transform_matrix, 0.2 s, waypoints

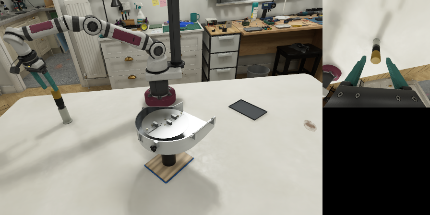R 153 -484 207, -19 8 -98, -40 -92 0, 60. Camera 993 50 613, -83 -4 -56, 1 100 -9
matrix: 0.896 -0.401 -0.190 0.153 -0.393 -0.916 0.081 -0.484 -0.206 0.002 -0.978 0.207; gripper: 0.060

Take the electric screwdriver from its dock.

matrix: 0.896 -0.401 -0.190 0.153 -0.393 -0.916 0.080 -0.483 -0.207 0.003 -0.978 0.207
